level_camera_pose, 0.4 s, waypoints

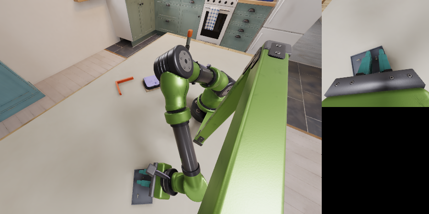R -71 498 22, -74 66 10, 13 0 99, 22. Camera 1297, 0 81 59, 100 0 0
R482625256426566510513500599022

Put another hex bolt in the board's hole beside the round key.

R482629255423563505507500600022
